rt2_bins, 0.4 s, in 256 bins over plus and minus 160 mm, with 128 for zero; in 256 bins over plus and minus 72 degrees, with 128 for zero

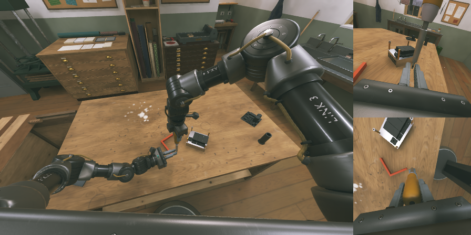R 456 12 286, 0 1 -100, -86 -50 0, 35. L 451 28 112, 47 -87 -16, -88 -48 0, 11. Base. Camera 129 2 798, 66 2 -75, 3 -100 0

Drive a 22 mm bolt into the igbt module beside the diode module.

0 142 107 132 128 128 114 255 112 179 125 136 140 132 230 128 128 128
